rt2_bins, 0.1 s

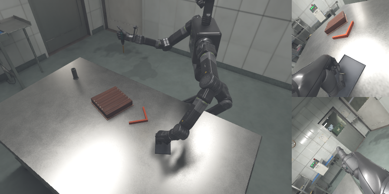R 704 -150 317, 97 26 -3, 26 -97 -1, 0, tips 66 95 80, 22 48 73, 5 45 72, -12 43 72, -29 46 73. L 275 681 10, 0 0 -100, -90 43 0, 2, tips 18 -35 106, 19 -59 108, 6 -43 74, -10 -40 66, -21 -39 59. Base. Camera 334 1399 1059, 5 -73 -68, -100 -7 1

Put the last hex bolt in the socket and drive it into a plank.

0 128 128 128 128 128 128 255 128 128 128 128 128 128 128 128 128 128 128 128 128 128 128 128 128 127 128 128 128 251 128 128 128 128 128 128 128 128 128 128 128 128 128 128 128 128 128 128
